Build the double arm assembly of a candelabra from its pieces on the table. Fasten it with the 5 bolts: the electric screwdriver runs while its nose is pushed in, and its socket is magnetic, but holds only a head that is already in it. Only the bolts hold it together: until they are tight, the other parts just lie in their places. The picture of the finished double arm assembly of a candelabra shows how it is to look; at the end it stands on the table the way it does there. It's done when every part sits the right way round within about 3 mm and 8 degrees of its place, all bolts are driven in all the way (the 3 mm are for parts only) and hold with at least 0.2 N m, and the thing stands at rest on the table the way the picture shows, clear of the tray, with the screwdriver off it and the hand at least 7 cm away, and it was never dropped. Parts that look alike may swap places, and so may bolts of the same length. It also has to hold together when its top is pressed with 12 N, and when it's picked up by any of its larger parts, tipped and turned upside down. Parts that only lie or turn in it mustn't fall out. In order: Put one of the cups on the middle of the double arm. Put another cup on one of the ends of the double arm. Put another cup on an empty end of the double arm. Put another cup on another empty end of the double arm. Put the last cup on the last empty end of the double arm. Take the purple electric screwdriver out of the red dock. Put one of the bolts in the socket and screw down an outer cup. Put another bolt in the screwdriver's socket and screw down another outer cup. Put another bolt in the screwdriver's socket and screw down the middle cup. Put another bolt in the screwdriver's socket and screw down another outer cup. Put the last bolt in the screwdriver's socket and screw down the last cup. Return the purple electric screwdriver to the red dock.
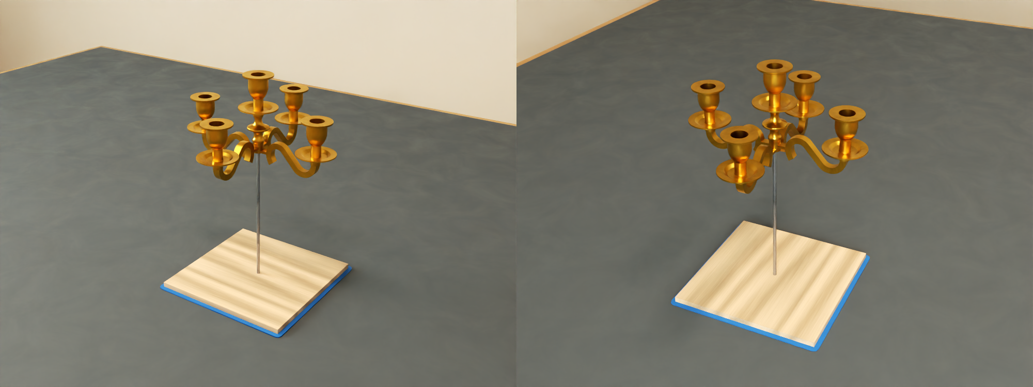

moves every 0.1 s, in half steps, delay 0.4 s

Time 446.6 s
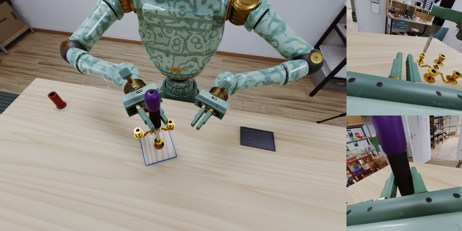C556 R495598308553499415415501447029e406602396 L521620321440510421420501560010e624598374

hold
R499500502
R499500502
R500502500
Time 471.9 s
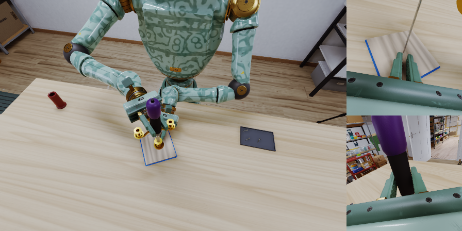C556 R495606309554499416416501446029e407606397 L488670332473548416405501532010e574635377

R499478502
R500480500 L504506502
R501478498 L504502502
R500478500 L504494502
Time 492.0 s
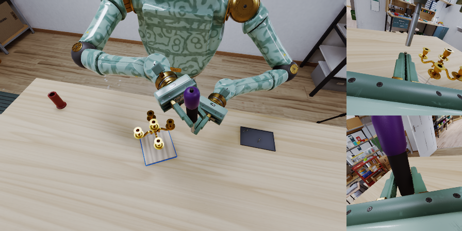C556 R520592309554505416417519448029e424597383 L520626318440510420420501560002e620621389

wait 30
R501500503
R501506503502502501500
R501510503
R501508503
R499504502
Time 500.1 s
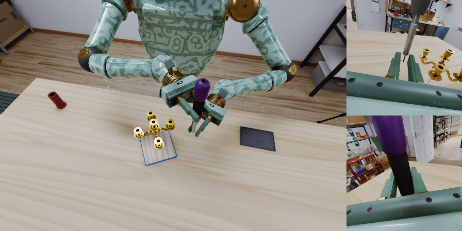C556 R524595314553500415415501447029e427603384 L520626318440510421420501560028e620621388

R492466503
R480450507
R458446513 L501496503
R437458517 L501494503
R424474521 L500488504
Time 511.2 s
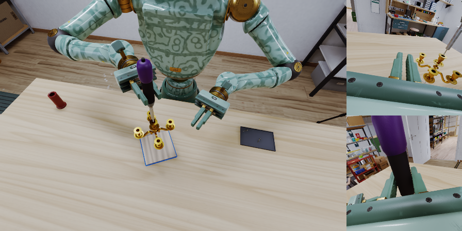C556 R490588322553500415415501447029e397595400 L521620321440510421420501560009e622617388

R500508500
R500504500
R501502503
hold
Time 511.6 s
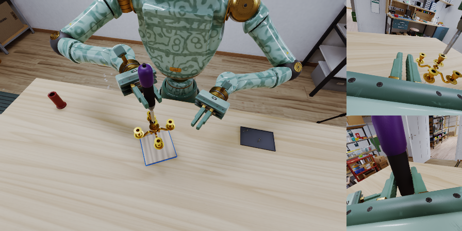C556 R490591322553500415415501447029e397597401 L521620321440510421420501560009e622617388

R501500503
hold
R500502500
hold
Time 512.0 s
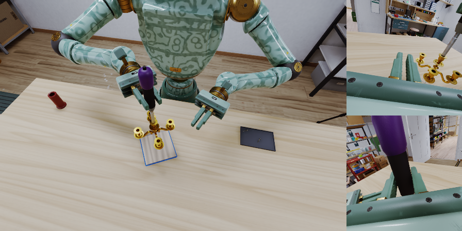C556 R490593322553500415415501447029e397599402 L521620321440510421420501560009e622617388

R499500502
hold
hold
hold
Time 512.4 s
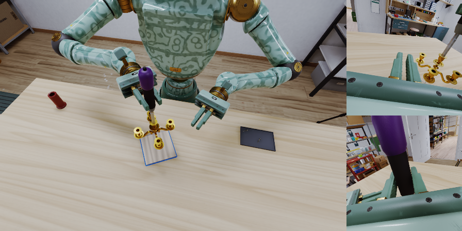C556 R490593322553500415415501447029e397599402 L521620321440510421420501560009e622617388

hold
hold
hold
hold
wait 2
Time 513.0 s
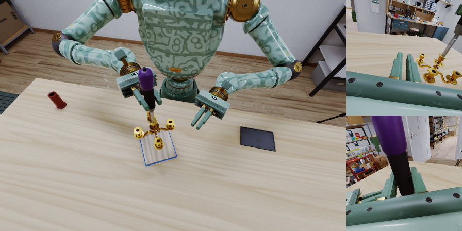C556 R490594322553500415415501447029e397599402 L521620321440510421420501560009e622618388

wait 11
R501498503
R504500502
R506504502
R504506502
R501506503
R499504502
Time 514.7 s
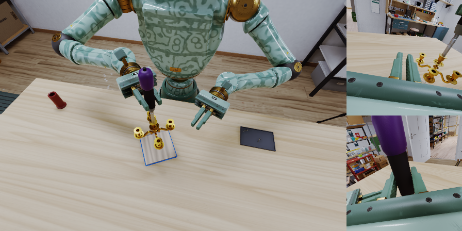C556 R490594322553500415415501447029e397599402 L521620321440510421420501560009e622617388

hold
R500500500
R502500501
R501502503
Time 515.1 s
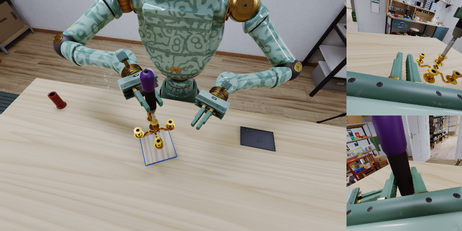C556 R491595322553500415415501447029e398601402 L521620321440510421420501560009e622618388

hold
R499502502
hold
hold
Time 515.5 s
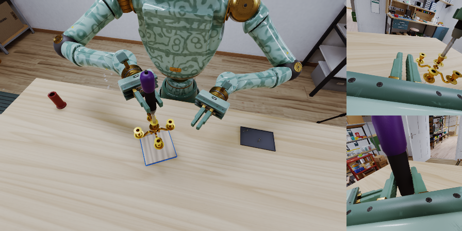C556 R491596322553500415415501447029e398601402 L521620321440510421420501560009e622617388

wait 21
R499500502
R497500501
hold
R496500500
hold
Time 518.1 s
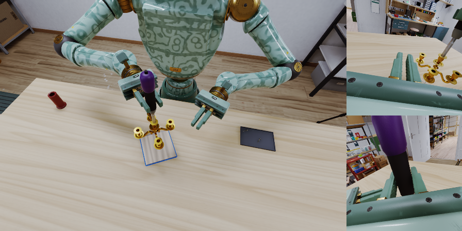C556 R491596323553500415415501447029e398601402 L521620321440510421420501560009e622618388

R497500503
R497498503
hold
R500500500
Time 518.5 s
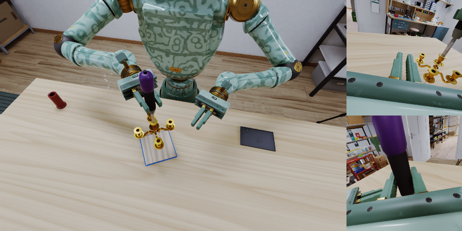C556 R490596322553500415415502447029e398601403 L521620321440510421420501560009e622617388

R502500501
R504500502
hold
hold
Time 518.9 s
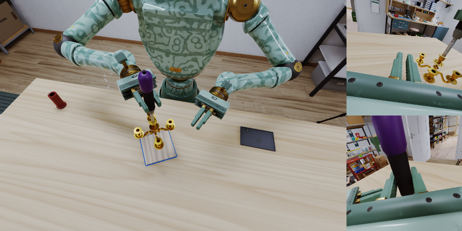C556 R490596323553499415415502447029e397601403 L521620321440510421420501560009e622617388

hold
hold
hold
hold
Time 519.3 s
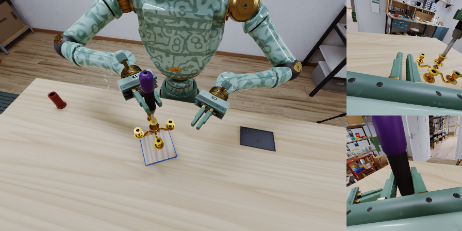C556 R490596323553499415415501447029e398601403 L521620321440510421420501560009e622617388

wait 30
R500502500
R500504500
hold
R500504500
R500504500
hold
R500506500
hold
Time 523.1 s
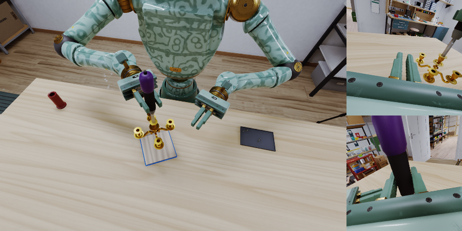C556 R490596323553499415415501447029e398602403 L521620321440510421420501560009e622617388

hold
hold
R500504500
hold
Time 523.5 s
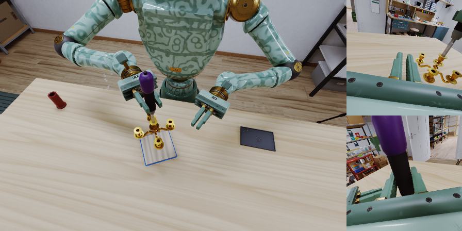C556 R490597323553499415415501447029e398602403 L521620321440510421420501560009e622617388

R500506500
hold
hold
hold
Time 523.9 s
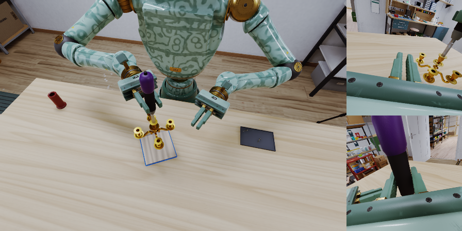C556 R490597323553499415415501447029e398602403 L521620321440510421420501560009e622618388

hold
hold
hold
hold
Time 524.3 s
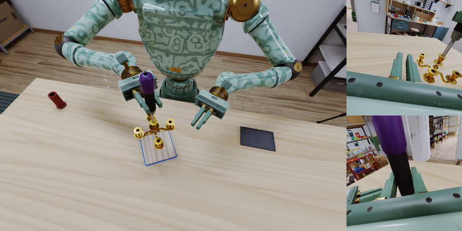C556 R490597323553499415415501447029e398602403 L521620321440510421420501560009e622618388

hold
hold
R500506500
hold
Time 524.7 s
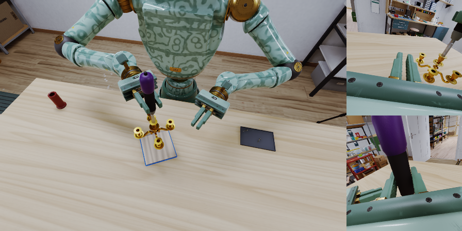C556 R490597323553499415415501447029e398602403 L521620321440510421420501560009e622618388

L500504504499502502500
L502510512499506502500
L492524510496518509500
R500506500 L472542504494538519500
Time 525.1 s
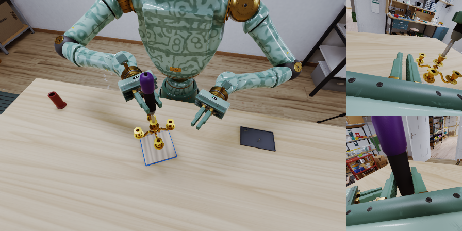C556 R490597323553499415415501447029e398602403 L521620321440510421420501560009e622617388

L462554502494552521500
L469554502491554516500
L476554501489550511500e426586543
L477552504486550507500
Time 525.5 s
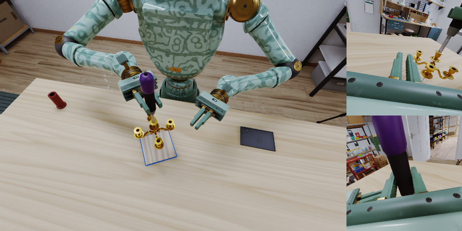C556 R490597323553499415415501447029e398603403 L519625322429503430430497571009e623620392

R500506500 L472546506482554501500
L470550505482552491500
L472558504483548478500
L471562501488544465500
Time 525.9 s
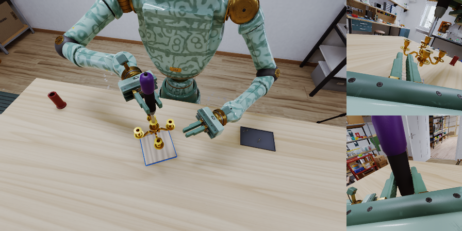C556 R490598323553499415415501447029e398603403 L512636322408492462462499593009e609636399

R500506500 L468564500491542453500
L463568500497538443500
L460574503504534437500
L457566506507528445500
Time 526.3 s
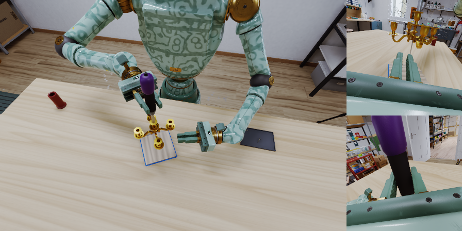C556 R490598323553499415415501447029e398603403 L507647323400499494494512599009e602634388

L458550509505518461500
R500506500 L464532509502508479500
L475516507
L485508505501500498500
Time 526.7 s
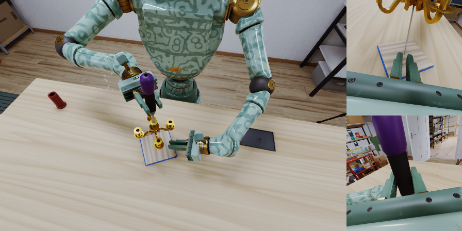C556 R490598323553499415415501447029e398603403 L498662323410538521525507596009e592623369

L491506505
L495504502
R500506500 L499506502
L500508500
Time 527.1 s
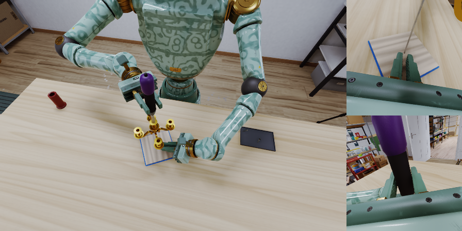C556 R490598323553499415415501447029e398603403 L491668325417549527531501595009e581620364

L500510500
L499508502
L501510503
R500508500 L502512501
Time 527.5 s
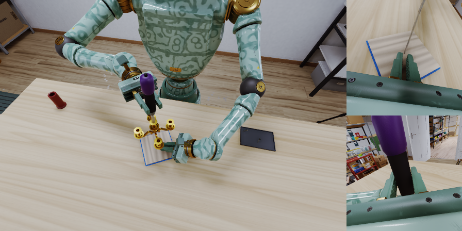C556 R490598323553499415415501447029e398603403 L490669325417549527531501595009e580620364

L502514501
hold
hold
L504514502
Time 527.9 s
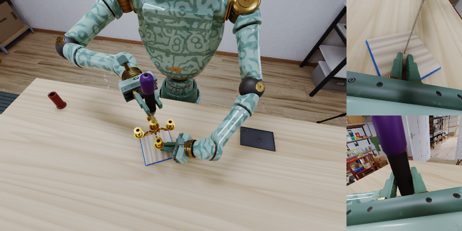C556 R490598323553499415415501447029e398603403 L490670326417548527531501595009e579621364

hold
R498508499
hold
hold
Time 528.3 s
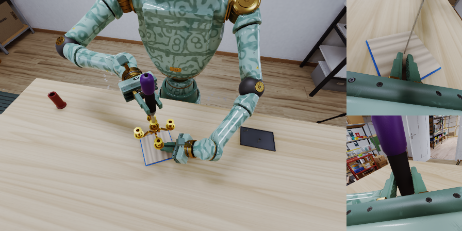C556 R491598323553499415415501447029e398603404 L490670325416547527531501595009e579621364

hold
hold
hold
hold
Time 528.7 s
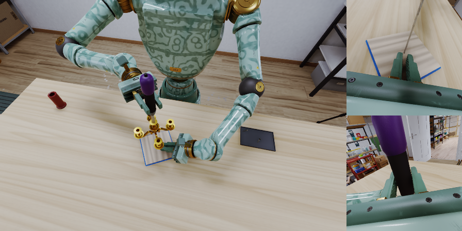C556 R490598323553499415415501447029e398604404 L490670326416547527531501595009e579621364

hold
hold
hold
hold
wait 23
